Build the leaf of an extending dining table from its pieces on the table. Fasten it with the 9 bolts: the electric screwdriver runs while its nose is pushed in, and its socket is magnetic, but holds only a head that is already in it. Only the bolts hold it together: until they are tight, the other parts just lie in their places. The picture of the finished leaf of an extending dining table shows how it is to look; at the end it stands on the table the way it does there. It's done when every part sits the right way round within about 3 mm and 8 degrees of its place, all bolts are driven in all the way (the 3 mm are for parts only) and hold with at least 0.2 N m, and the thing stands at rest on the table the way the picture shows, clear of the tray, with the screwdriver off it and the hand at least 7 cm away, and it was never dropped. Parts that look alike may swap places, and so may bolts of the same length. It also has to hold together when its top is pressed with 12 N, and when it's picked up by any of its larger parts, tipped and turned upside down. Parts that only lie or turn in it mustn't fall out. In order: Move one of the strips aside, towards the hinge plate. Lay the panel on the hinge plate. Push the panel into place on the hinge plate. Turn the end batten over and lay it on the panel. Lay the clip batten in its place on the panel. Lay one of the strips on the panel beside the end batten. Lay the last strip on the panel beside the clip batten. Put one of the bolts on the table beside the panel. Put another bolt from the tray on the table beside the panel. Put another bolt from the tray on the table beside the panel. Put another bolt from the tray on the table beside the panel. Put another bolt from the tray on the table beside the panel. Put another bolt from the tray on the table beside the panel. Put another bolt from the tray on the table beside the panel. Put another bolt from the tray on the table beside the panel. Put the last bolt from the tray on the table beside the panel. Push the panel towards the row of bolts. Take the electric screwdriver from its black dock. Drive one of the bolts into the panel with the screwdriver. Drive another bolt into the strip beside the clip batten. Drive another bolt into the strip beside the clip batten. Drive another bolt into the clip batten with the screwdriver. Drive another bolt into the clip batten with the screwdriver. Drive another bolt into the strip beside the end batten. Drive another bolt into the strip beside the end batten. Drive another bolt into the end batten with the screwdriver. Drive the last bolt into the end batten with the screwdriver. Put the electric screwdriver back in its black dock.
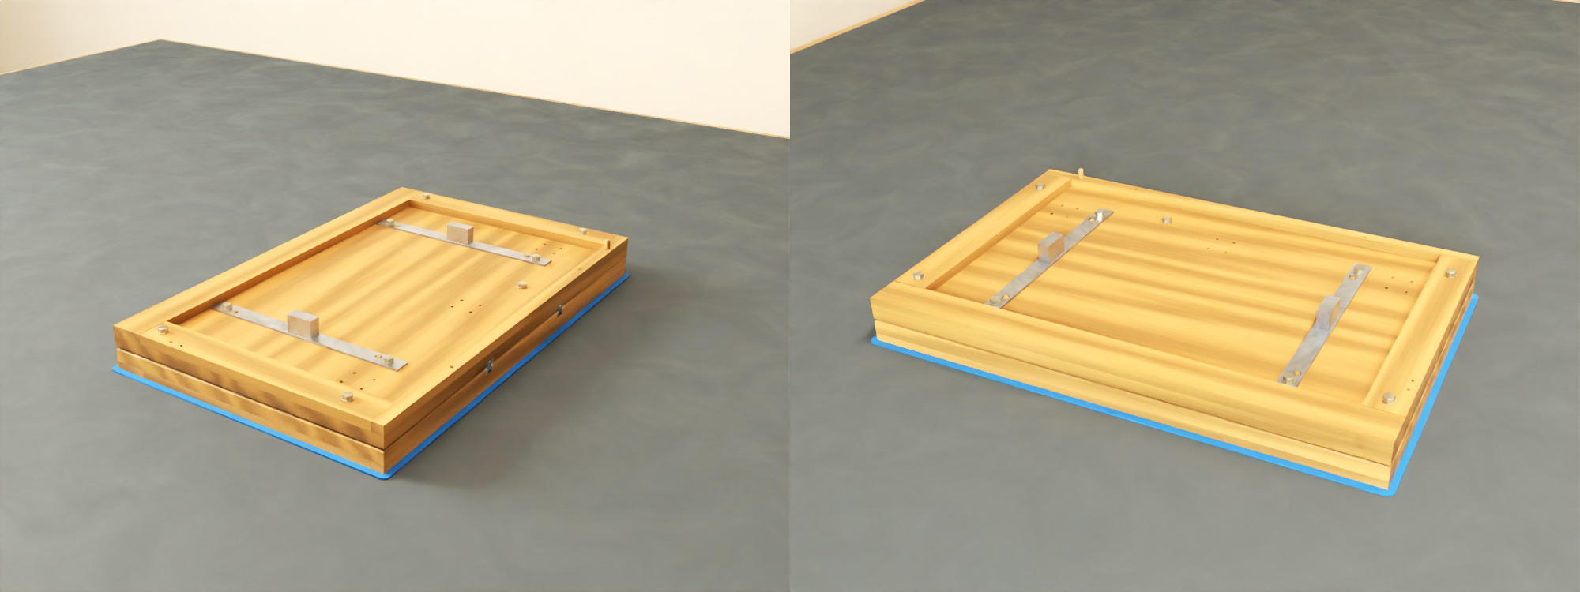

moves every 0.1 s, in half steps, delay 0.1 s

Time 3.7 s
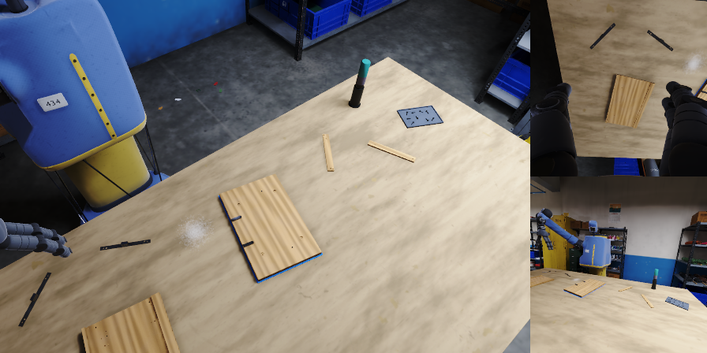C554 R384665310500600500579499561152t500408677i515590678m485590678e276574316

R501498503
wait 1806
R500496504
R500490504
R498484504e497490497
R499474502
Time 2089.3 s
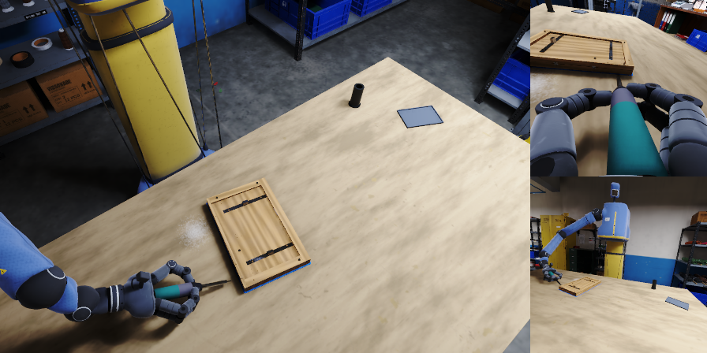C554 R459730325587541529535490407016t500481656i515519659m485518658e319624365

R531436493486472529500
R535430493482466534500e569436435
R536434495479464535500
R540440497478464534500
R546442497474464533500
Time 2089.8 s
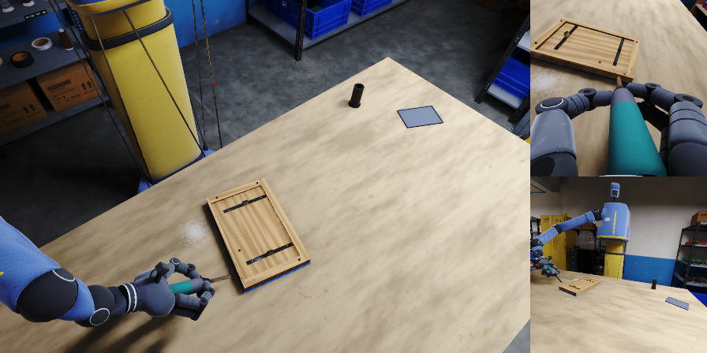C554 R468715323562567541563490423016t500481656i515519659m485518658e335605348

R554446500472462532500m500490494
R562448506468460532500
R569456511463458532500
R569464517459456531500
R566472523456456528500
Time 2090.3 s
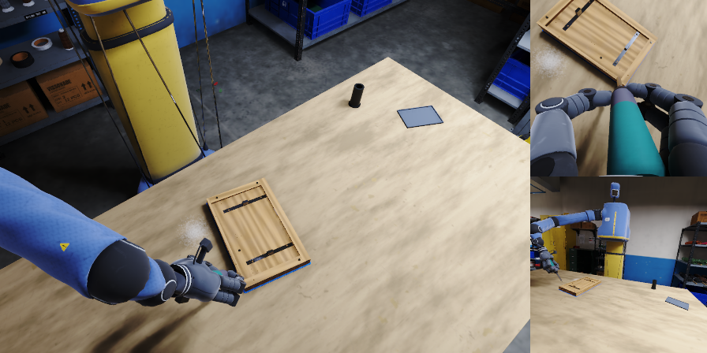C554 R481706324531588535585490448016t500481656i515519659m485518658e358592339

R560482527455456525500
R551492529455458521500
R543498528458462518500
R530504523467472512500
R519508516477482508500e547492506
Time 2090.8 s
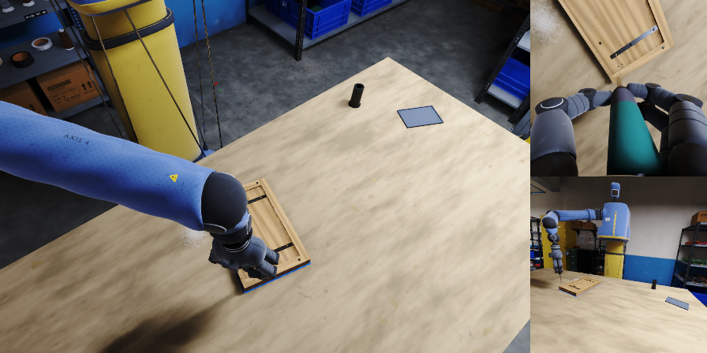C554 R494705329506600506599495485016t500481656i515519659m485518658e385582337

R508510507
R504504506497496501500
R498502504
hold
hold
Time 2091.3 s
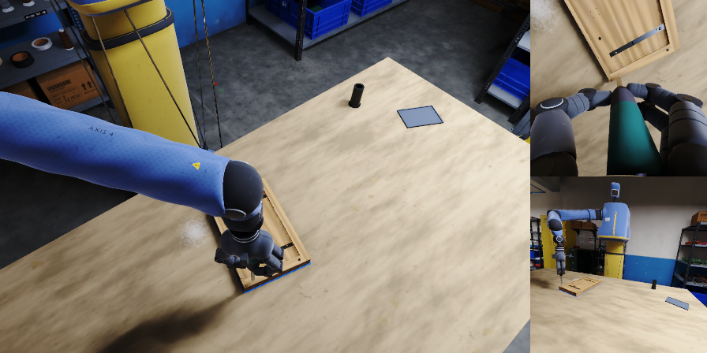C554 R495707330504600500600496491016t500481656i515519659m485518658e391582338

hold
hold
hold
hold
hold
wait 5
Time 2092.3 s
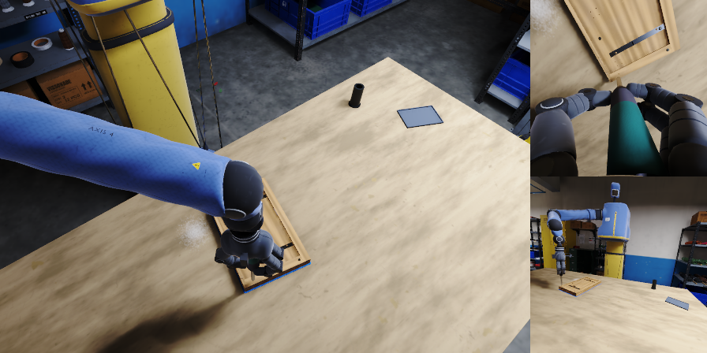C554 R495707330504600500600496491016t500481656i515519659m485518658e391582338

hold
hold
hold
hold
hold
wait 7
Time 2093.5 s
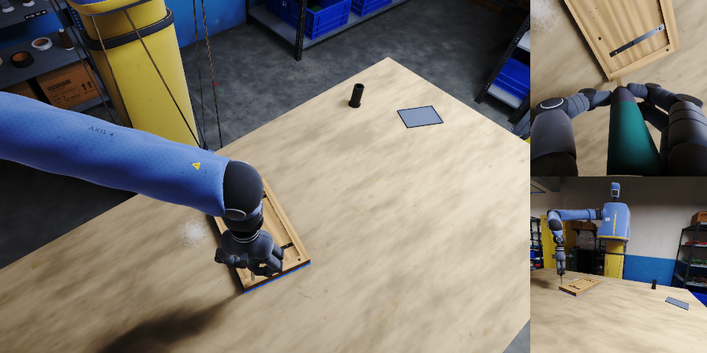C554 R495707330504600500600496491016t500481656i515519659m485518658e391582338

hold
Ri500489495
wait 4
R501498507
R503500510
R503502510
R501502509
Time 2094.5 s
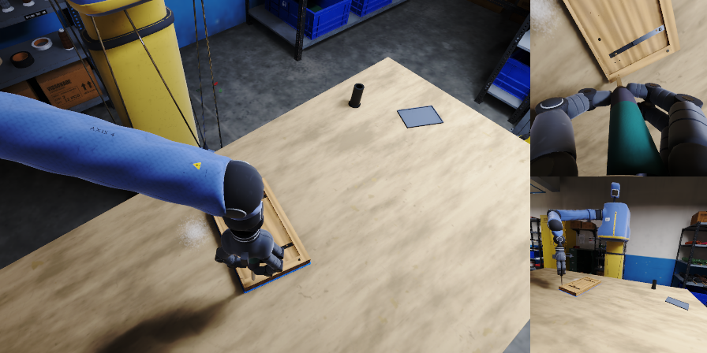C554 R496708330504600500600496491016t500481656i515519659m485518658e392582338

R501502507
R502502505
R501504503
R499506502
R498504504
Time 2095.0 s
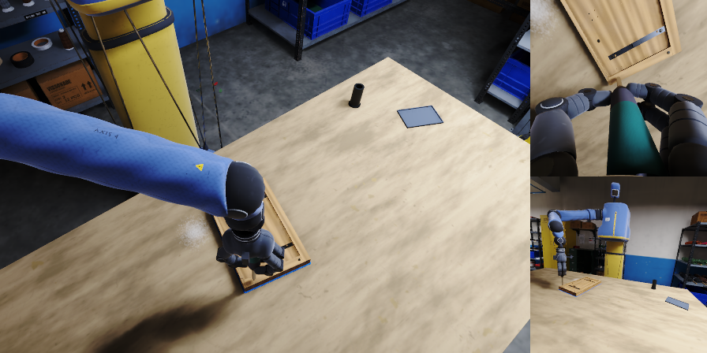C554 R496710331504600500600496491016t500481656i515519659m485518658e392584338

R500504504
R500506504
R500506504
R501494503
hold
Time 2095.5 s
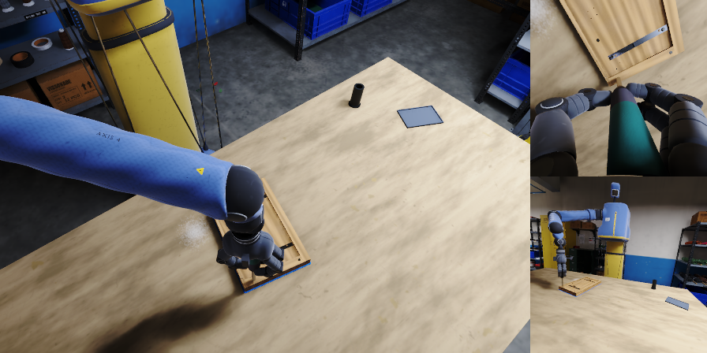C554 R496712331504600500600496491016t500481656i515519659m485518658e392585339

hold
R498496504
hold
hold
hold
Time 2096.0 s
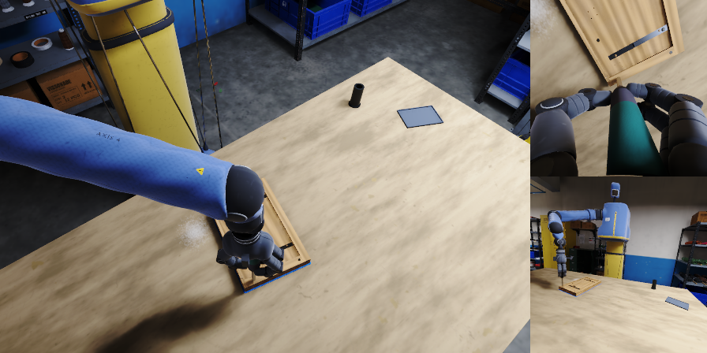C554 R496712331504600500600496491016t500481656i515519659m485518658e392585339

R500496504
R500502504
R500506504
R500508504
hold
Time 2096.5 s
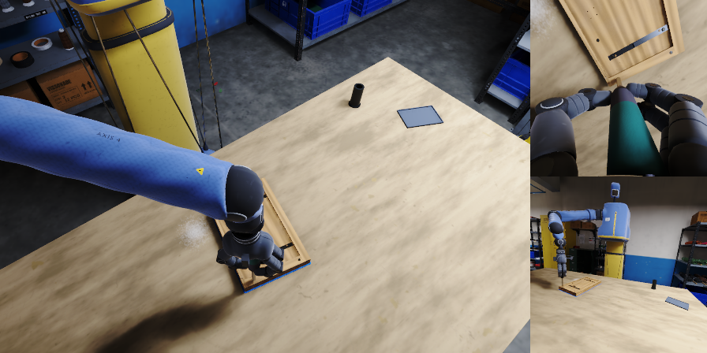C554 R496712331504600500600496491015t500481656i515519659m485518658e392585339

Rm500490495
R499504502
R498506504
R498506504
hold
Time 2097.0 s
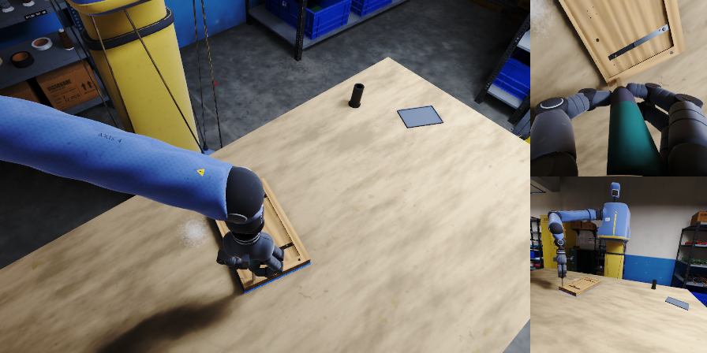C554 R496713331504600500600496491015t500481656i515519659m485518658e393585339

hold
hold
R498506504
hold
hold
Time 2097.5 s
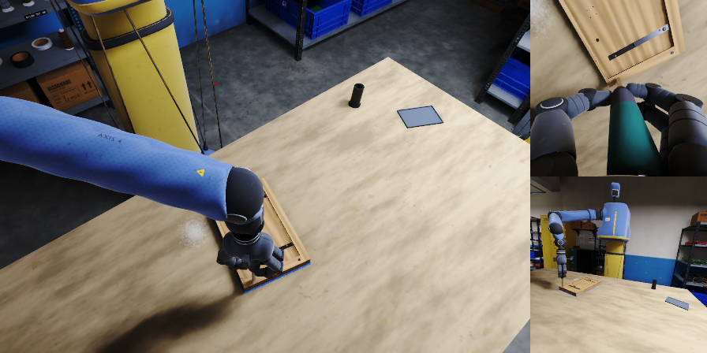C554 R496713331504600500600496491015t500481656i515519659m485518658e393586339

hold
R498506504
hold
hold
hold
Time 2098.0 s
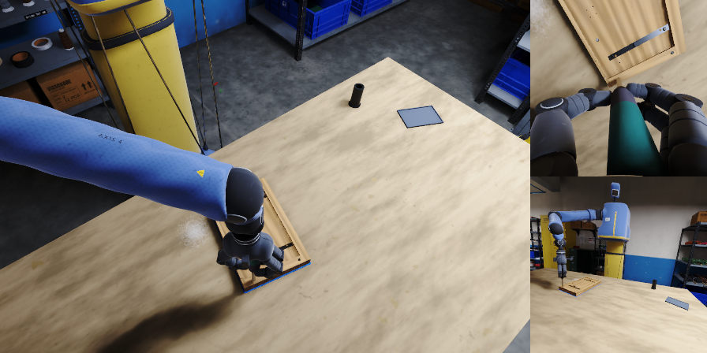C554 R496713331504600500600496491015t500481656i515519659m485518658e393586339

hold
R498506504
hold
hold
hold
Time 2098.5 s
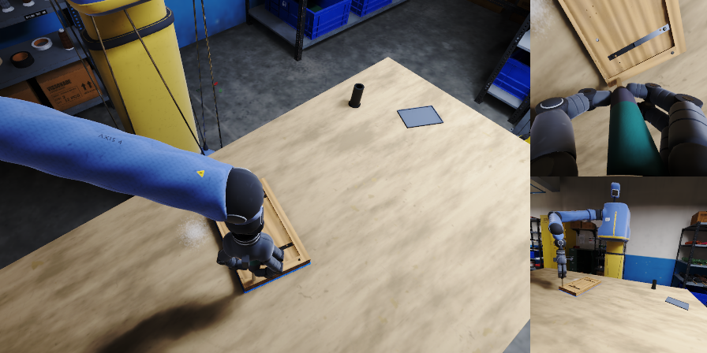C554 R496714331504600500600496491015t500481656i515519659m485518658e393586339

hold
R498506504
hold
hold
hold
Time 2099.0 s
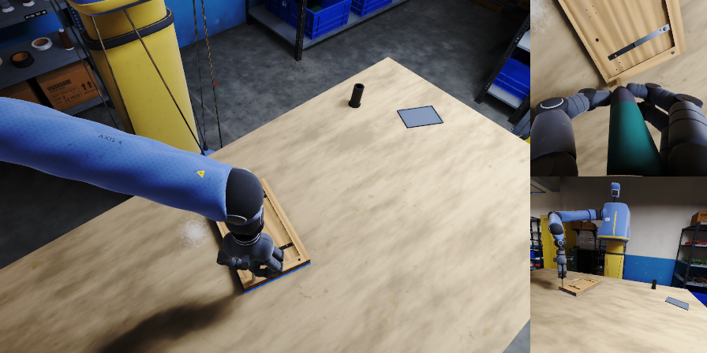C554 R496714331504600500600496491015t500481656i515519659m485518658e393586339

hold
R499506502
hold
hold
hold
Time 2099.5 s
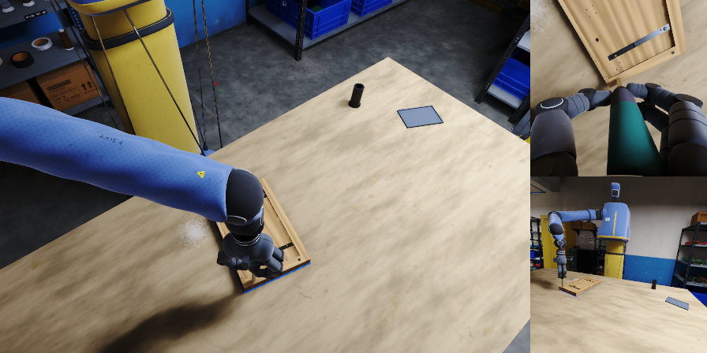C554 R496714331504600500600496491015t500481656i515519659m485518658e393586339

hold
R498506504
hold
hold
hold
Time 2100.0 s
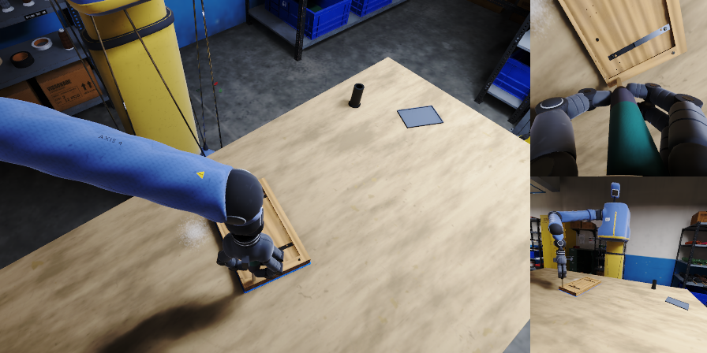C554 R496714331504600500600496492015t500481656i515519659m485518658e393586339

hold
hold
Rm500491495
hold
hold
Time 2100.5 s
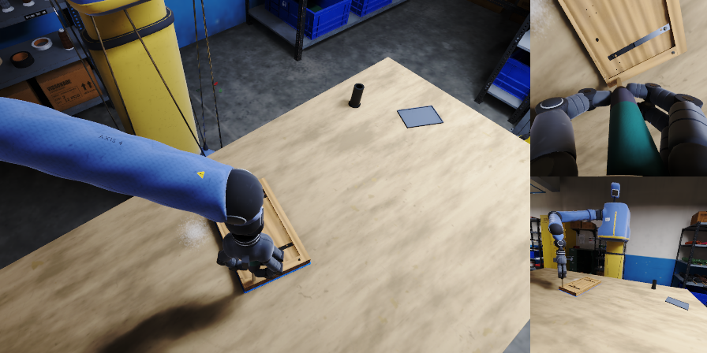C554 R496714331504600500600496491015t500481656i515519659m485518658e393586339

hold
hold
hold
hold
hold
hold
hold
hold
hold
hold
Ri500489495
hold
hold
hold
hold
hold
hold
hold
hold
hold
hold
hold
hold
hold
hold
hold
hold
hold
hold
hold
hold
hold
hold
hold
hold
Rm500491496
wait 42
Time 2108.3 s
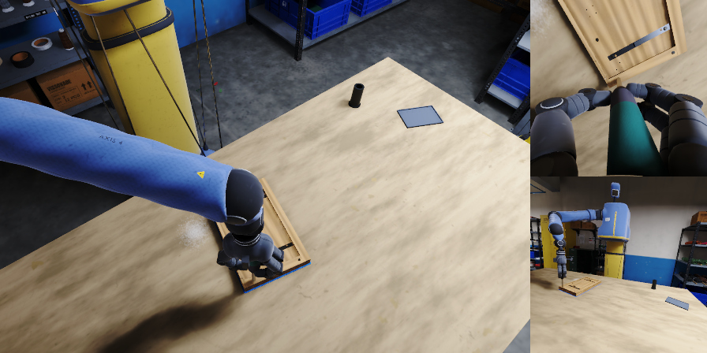C554 R496714331504600500600496491015t500481656i515519659m485518658e393586339

hold
hold
hold
hold
hold
hold
hold
hold
hold
hold
hold
hold
hold
hold
hold
hold
hold
hold
hold
hold
hold
hold
hold
Ri500489494
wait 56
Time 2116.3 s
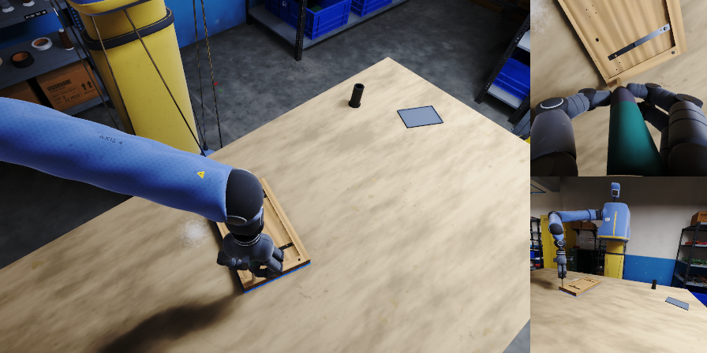C554 R496714331504600500600496491015t500481656i515519659m485518658e393586339

hold
hold
Rt500512493
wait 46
R498502504
R498498504
R498490504
R498480504
R498464504
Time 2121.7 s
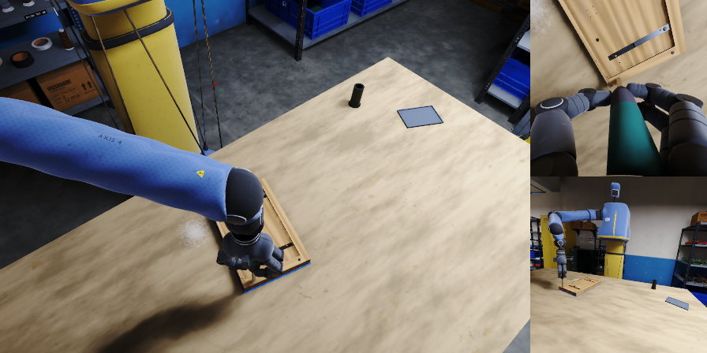C554 R496713331504600500600496491016t500481656i515519659m485518658e392586339

R499442502
R499426502
R498416504
R503416503e496458490
R503436503500500500500
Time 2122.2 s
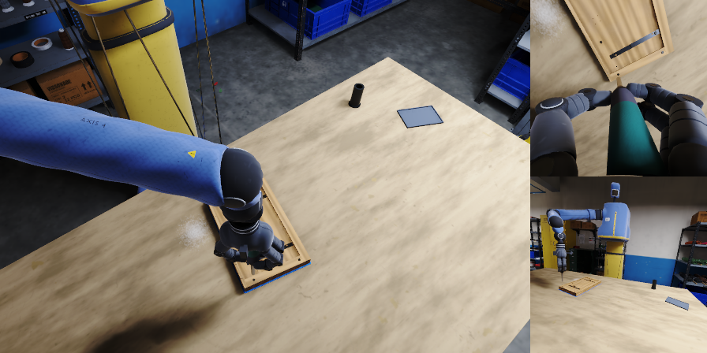C554 R495697331504600500600496491016t500481656i515520659m485518658e389577336

R501460503
hold
hold
hold
hold
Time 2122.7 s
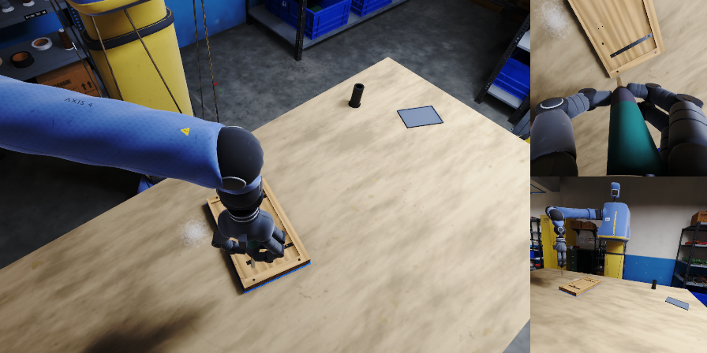C554 R496691332504600500600496491016t500481656i515520659m485518658e388574335

hold
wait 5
B500502500
B500507500
B500516500
B500525500
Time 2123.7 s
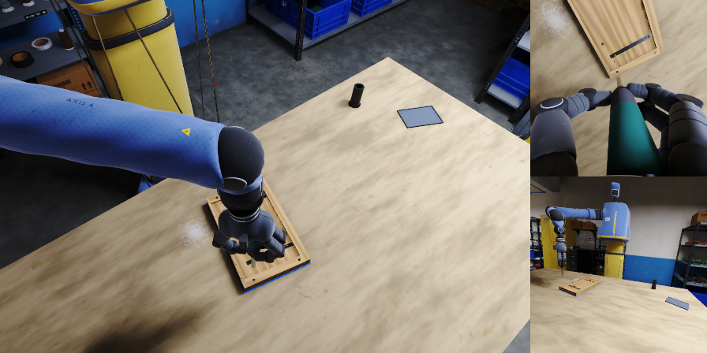C554 R496691332504600500600496491016t500481656i515520659m485518658e389574336

B500534500
B500542500
B500550499
R499494502 B500556499
B500562500
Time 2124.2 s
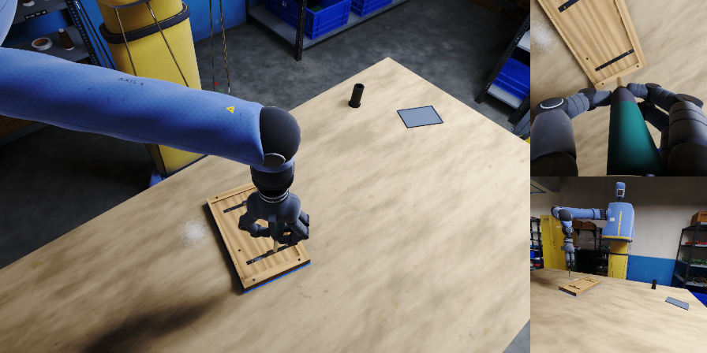C554 R514691346504600500600496491016t500481656i515520659m485518658e409574351

B499567500
B499570500
B500571500
B500572500
B500572500
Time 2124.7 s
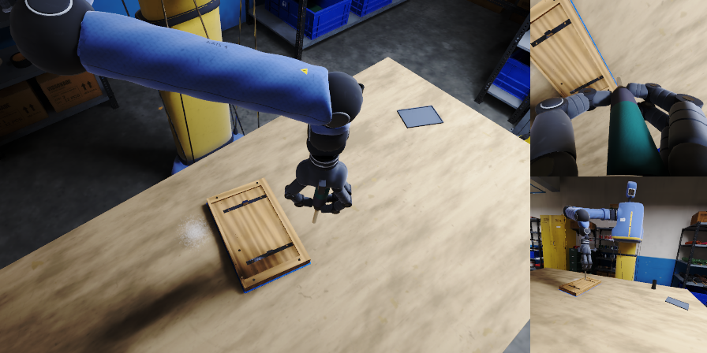C554 R539690365504600500600496491016t500481656i515520659m485518658e432574369

B500571500
B500568500
B500563500
B500559500
B500552500
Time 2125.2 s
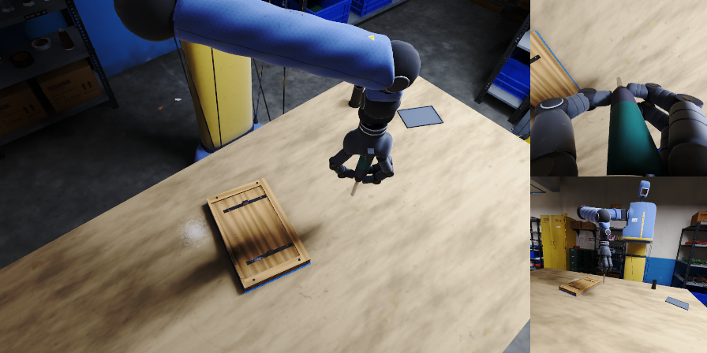C554 R570691389504600500599496491016t500481656i515520659m485518658e465574395

B500545500
B500537500
B499529500
B499520500
Ri500489494 B500510500
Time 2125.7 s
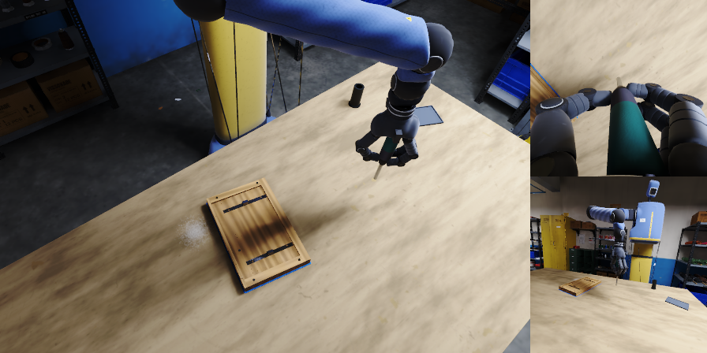C554 R586691401504600500599496491016t500481656i515520659m485518658e478574406

hold
hold
hold
hold
hold
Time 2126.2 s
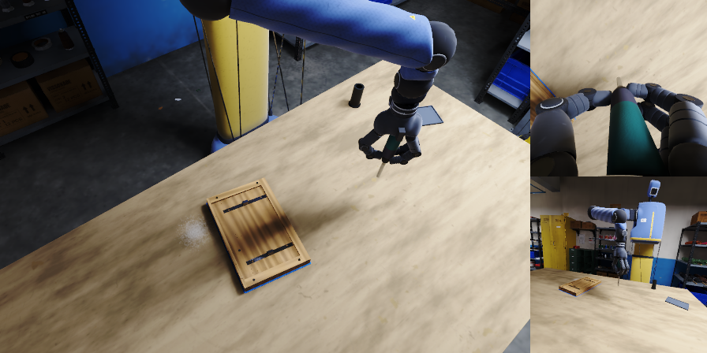C554 R586691402504600500599496491016t500481656i515520659m485518658e479574406

hold
hold
hold
hold
hold
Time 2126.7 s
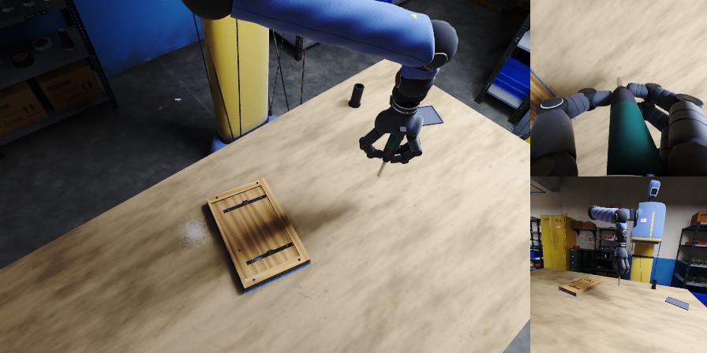C554 R587691402504600500599496491016t500481656i515520659m485518658e479574406

hold
hold
hold
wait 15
R501494509
R500492522500498500500e508482497
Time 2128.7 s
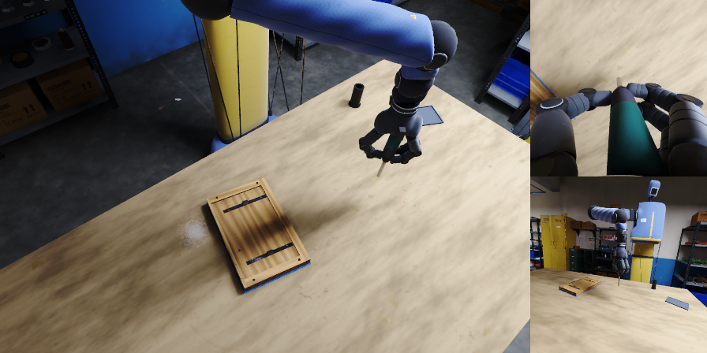C554 R587691402504600500599496491016t500481656i515520659m485518658e479574406

R501492541500496500500e510472496
R501490565500494500500
R501492587500492500500
R503494598500490500500
R504494601500490500500e523494503
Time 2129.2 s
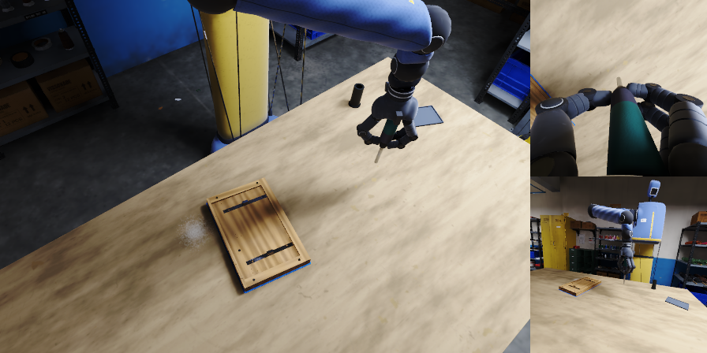C554 R587690420505600500600495497016t500481656i515520659m485518658e481572406

R504496601500490500500e533474503
R504494603502488501500
R505496606502488501500e532500506
R505498606502490501500
R505496604502490501500
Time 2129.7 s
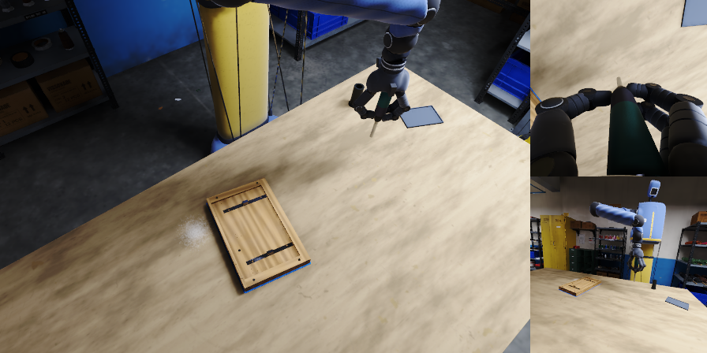C554 R588690444505600500600495506016t500481656i515520659m485518658e488569407

R506494602500490500500e551482512
R503498605500490500500e559472513
R503496605502490501500
R501498604502490501500
R504494603500490500500e552512521
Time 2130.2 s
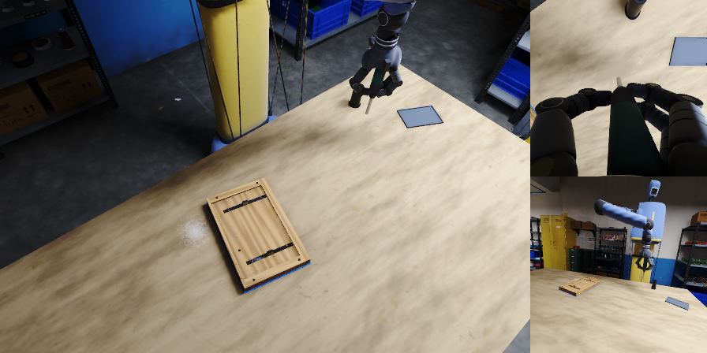C554 R589690470504600501599496515016t500481656i515520659m485518658e502567410

R505492604502490501500e566494525
R507492604502490501500e577472529
R505496604502490501500e577480533
R506496602500490500500
R501498598500490500500
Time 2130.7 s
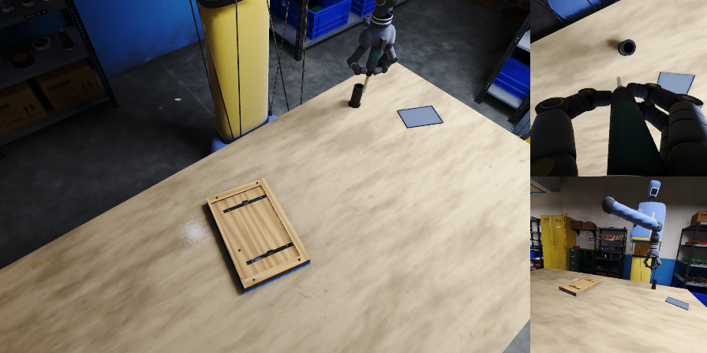C554 R591690497504600501597495524016t500481656i515520659m485518658e521565418

R501496587502490501500
R500498563502494501500
R499496539500496500500
hold
R500496506
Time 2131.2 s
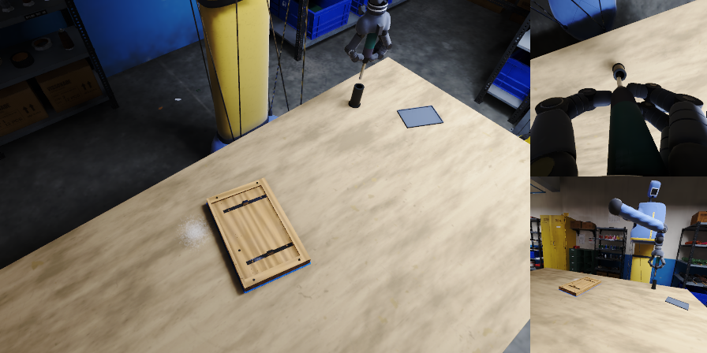C554 R591690513504600501595496530016t500481656i515520659m485518658e533569426

Rt500512493
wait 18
Rm500490495
Ri500489495
hold
hold
hold
hold
hold
R501498503
R503510503
R505524504e498514504
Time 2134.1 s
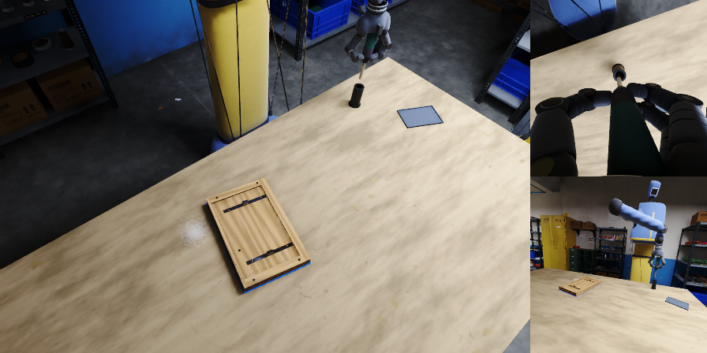C554 R591690513504600502595495530016t500481656i515520659m485518658e533569426

R505540504
R507552503
R503560503
R498556504
R497554501e491536505
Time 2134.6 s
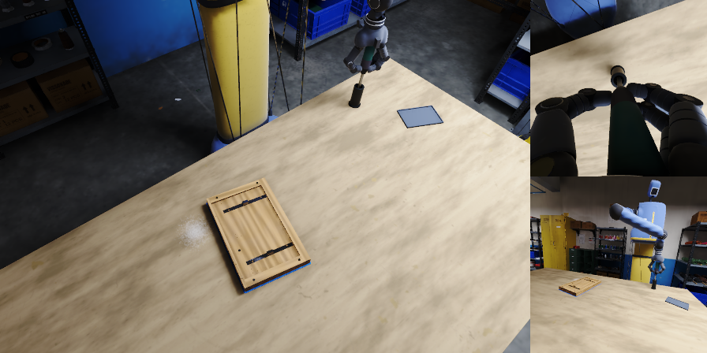C554 R592703513504600502595496530016t500481656i515520659m485518658e534577428

R497552501
R500538500
R501524503
hold
R499500502
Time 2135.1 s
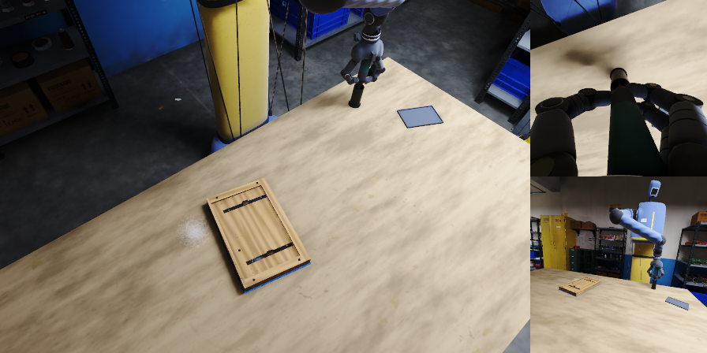C554 R592714513504600502595496530016t500481656i515520659m485518658e532585430

R499496502
hold
hold
R501498503
R501502503
R499504502
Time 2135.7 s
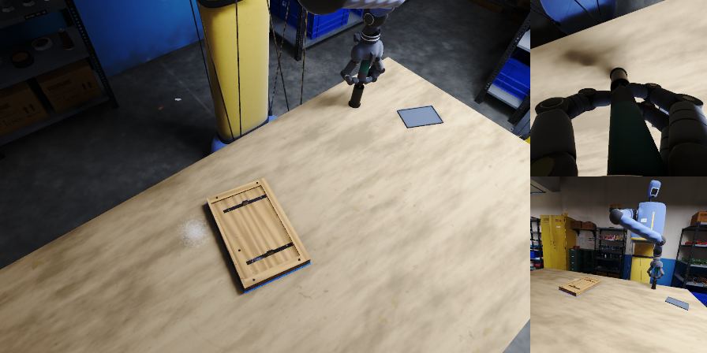C554 R592715513504600502595495530016t500481656i515520659m485518658e532585430

R498504504
R499506502
R501506503
R501506503
R500506504
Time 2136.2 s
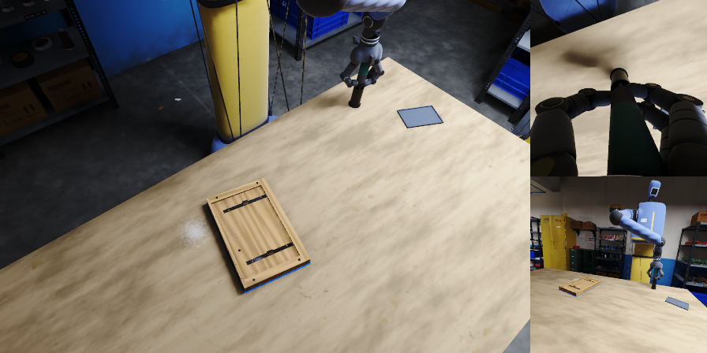C554 R592717513504600502595496530016t500481656i515520659m485518658e532587430

R499508502
R501506503e500502500
R501504503
R501504503
R499502502
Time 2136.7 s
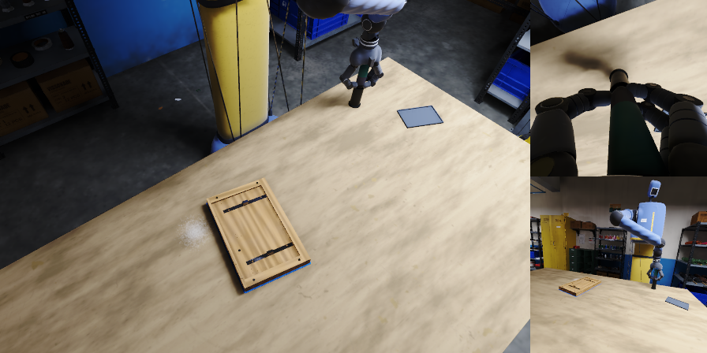C554 R592719513504600502595495530016t500481656i515520659m485518658e532588431

R499496502
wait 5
R501498503t500508496i500492497m500493497
Rt500502499i500498499m500498499
Rt500499500i500501500m500501500
Rt500498500i500502500m500502500
Rt500497500i500503500m500504500
Rt500494500i500505500m500506500
